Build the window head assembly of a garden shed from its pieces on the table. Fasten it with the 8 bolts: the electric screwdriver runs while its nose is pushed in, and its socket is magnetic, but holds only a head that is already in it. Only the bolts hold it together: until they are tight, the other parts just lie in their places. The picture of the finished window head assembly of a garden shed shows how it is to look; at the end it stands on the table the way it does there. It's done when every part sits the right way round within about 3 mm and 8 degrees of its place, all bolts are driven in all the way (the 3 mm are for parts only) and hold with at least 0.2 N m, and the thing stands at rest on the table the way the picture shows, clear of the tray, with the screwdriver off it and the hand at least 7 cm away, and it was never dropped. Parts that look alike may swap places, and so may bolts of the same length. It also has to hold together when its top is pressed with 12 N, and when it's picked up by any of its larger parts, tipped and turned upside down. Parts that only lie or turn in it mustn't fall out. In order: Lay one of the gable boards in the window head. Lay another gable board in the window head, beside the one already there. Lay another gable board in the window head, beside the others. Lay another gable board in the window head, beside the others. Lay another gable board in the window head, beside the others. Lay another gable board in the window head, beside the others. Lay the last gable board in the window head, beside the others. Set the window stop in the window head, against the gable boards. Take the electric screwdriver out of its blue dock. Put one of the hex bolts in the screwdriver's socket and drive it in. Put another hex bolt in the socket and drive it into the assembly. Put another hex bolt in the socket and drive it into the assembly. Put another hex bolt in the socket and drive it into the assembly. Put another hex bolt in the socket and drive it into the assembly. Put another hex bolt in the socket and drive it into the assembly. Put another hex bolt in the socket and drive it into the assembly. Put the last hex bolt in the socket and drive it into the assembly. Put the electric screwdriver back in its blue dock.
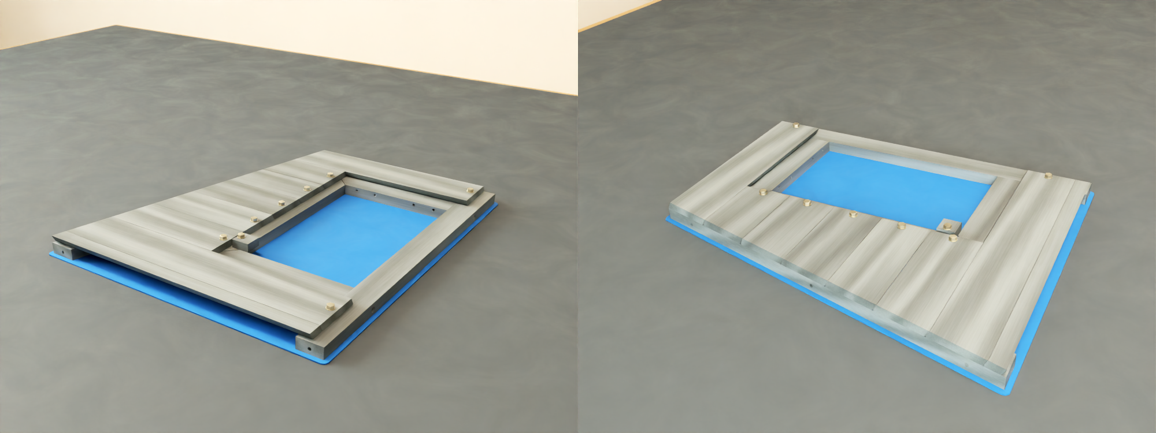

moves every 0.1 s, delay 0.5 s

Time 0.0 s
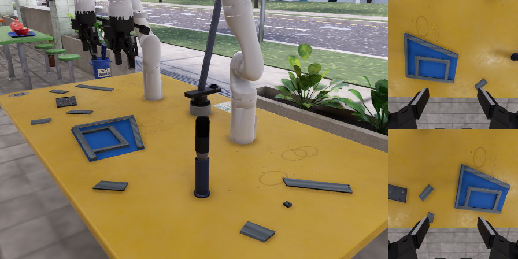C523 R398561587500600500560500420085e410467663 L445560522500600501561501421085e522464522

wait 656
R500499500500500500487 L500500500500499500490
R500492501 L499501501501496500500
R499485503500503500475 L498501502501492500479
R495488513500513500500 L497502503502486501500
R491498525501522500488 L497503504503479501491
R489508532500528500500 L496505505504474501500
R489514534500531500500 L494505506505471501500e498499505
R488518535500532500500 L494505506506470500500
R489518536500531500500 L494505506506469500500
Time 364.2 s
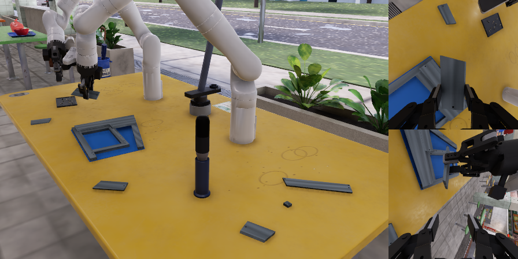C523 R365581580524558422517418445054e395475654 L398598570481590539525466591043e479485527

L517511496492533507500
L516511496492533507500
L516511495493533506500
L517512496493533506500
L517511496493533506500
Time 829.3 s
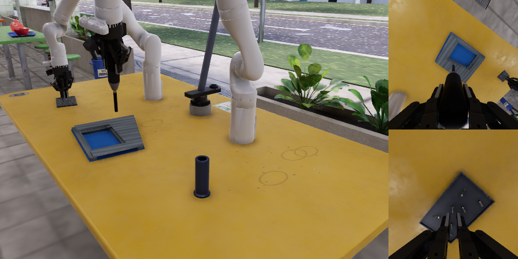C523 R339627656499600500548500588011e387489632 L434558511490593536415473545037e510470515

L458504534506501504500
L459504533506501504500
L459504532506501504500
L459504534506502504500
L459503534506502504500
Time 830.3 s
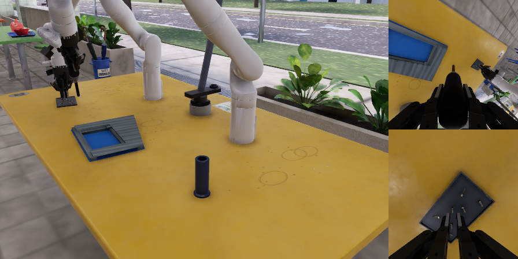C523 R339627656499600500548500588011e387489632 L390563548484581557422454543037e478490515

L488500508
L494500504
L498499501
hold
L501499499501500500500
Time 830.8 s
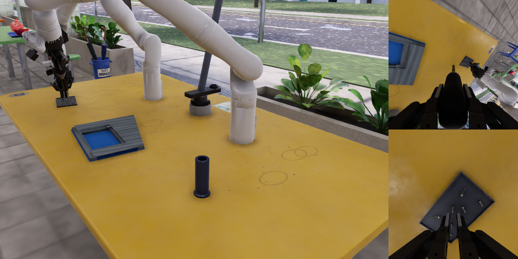C523 R339627656499600500548500588011e387489632 L374565561482575563425447541037e466502518

hold
hold
L500499500
hold
hold
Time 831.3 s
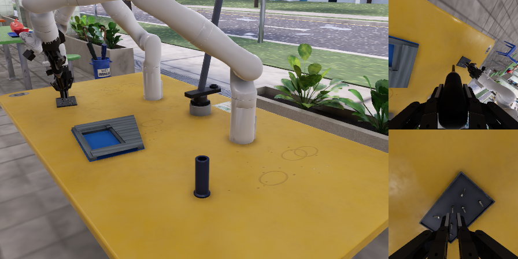C523 R339627656499600500548500588011e387489632 L371565563481575564426446540037e465503518

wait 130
R500503500500501500500
R499508499500503500500
R500509499500504499500
R500506499
R499503499
R500503500
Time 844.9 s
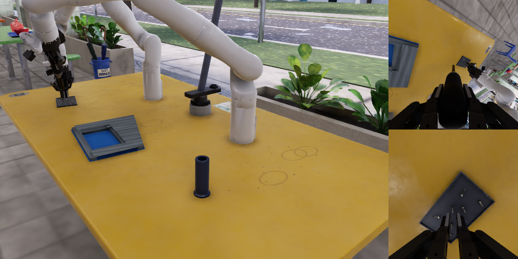C523 R339627656499600500548500588011e387489632 L371565563481574564426446540037e465503518

R500503500
R500503500
R500503500
R500502500
R500502500
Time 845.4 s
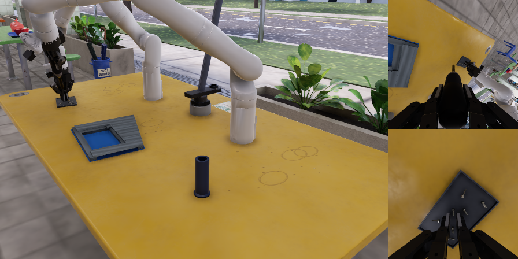C523 R339630655500600500551500586011e385491631 L371565563481574564426446540037e465503518

R500502499
R500502500
R500502500501500500503
R500502500500500500497
hold
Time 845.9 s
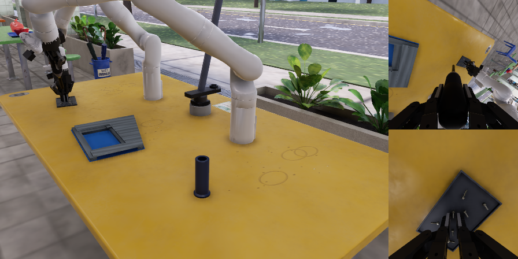C523 R339631656500600500551500586011e384492631 L371565563481574564426446540037e465503518

hold
hold
R500502499500500500497
hold
hold
hold
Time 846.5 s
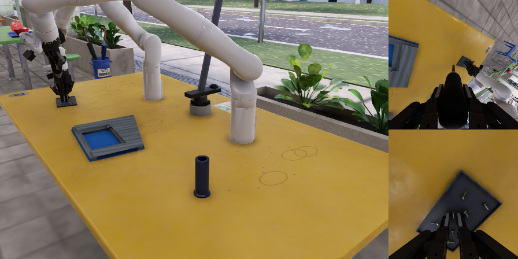C523 R339632656500600500551500586005e384492631 L371565563481574564426446540037e465503518

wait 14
R500500499
R500493499500499500500
R501485497500496499500
R502479493498488497500
R505482487496479495500
R506487483494473494500
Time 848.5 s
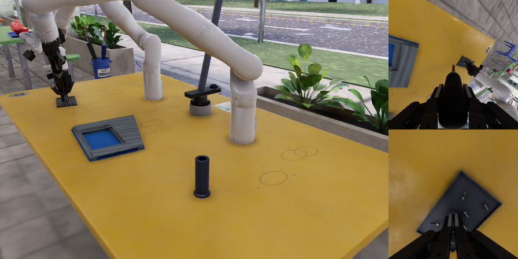C523 R339632656500600500551500586002e384492631 L371565563481574564426446540037e465503518

R508492479493469492500
R508494479492468492500
R509495479491469493500e490503510
R509495479489469494500
R508494478488469494500
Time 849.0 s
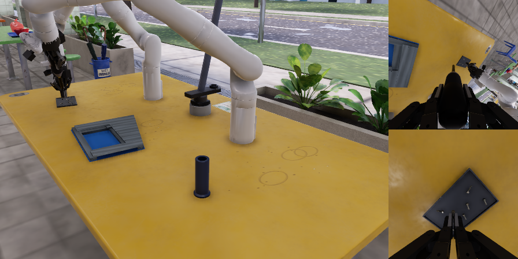C523 R340624652505600497531501595002e387487635 L371565563481574564426446540037e465503518

R508494479487469495500
R508495479486470495500
R508495480485470496500
R508495478484471496500
R508494478483471497500e486510510
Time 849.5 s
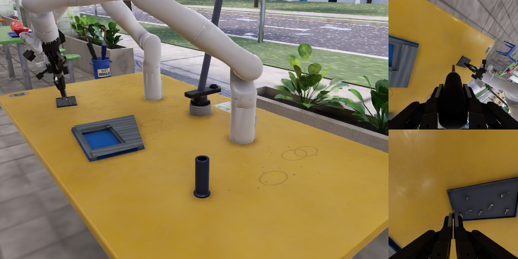C523 R345620640522597489474517595002e382488641 L371565563481574564426446540037e465503518

R508495479482472497500
R508495479481473498500
R508494479480473498500
R508494479479473499500
R508495479478474499500
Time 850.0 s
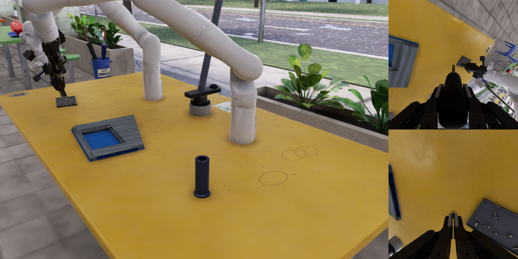C523 R349617629537591480430541559002e375492648 L371565563481574564426446540037e465503518

R508495479478475499500
R508495480478477500500
R507494482479480500500
R506495484481483500500
R505496487484486501500e492511503
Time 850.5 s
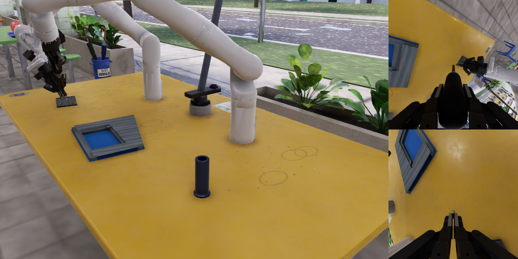C523 R353614618552581472415553499002e368499654 L371565563481574564426446540037e465503518

R504497491488490501500
R503499493492494500500
R501500496496496499500 L499500501
R500500499498498500500 L498505505
R501500500499500500500 L497511510
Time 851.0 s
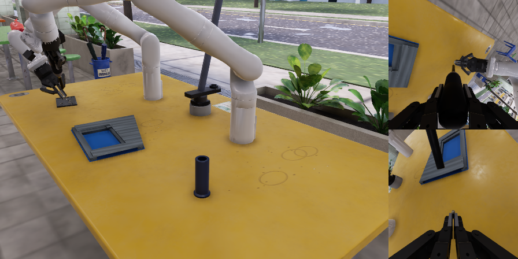C523 R356612608563570466425542449002e362506658 L371565563481574564426446540037e465503518

L496516514
R500499500 L495515514500500500500
L497510511
L498506507
L499502502
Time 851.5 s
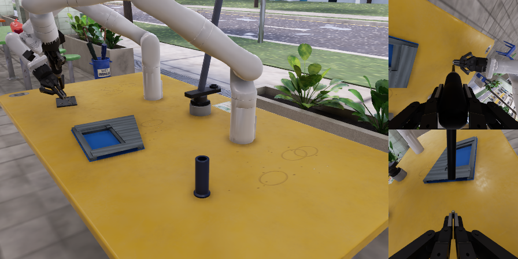C523 R357611605566567465430536438002e360508659 L371567564481574564426446540037e464504519

L500500501
hold
hold
hold
hold
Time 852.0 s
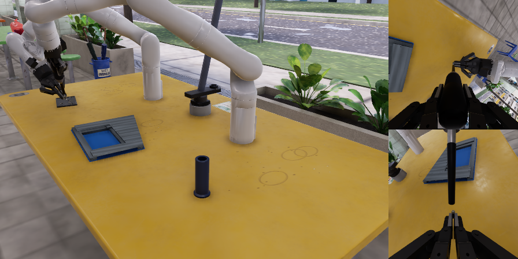C523 R357611605566567465430536438002e360508659 L369573570481575564426447540037e462506521

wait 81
L500500500
L499502501
L498504502
L498504503
R500499500 L499503503
L499502502
L500502503
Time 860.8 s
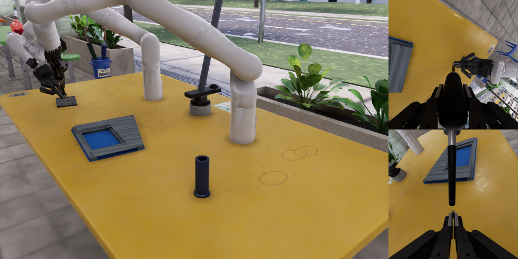C523 R357611605566567465430536438002e360508659 L369574570481574564426447540037e462506521

L500501502
L500501502
hold
L499501502
hold
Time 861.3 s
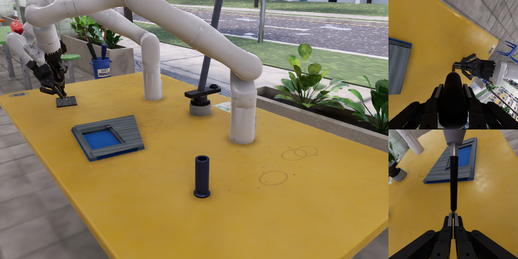C523 R357611605566567465430536438002e360508659 L368576571481574564426447540037e461507522

hold
hold
hold
hold
hold
hold
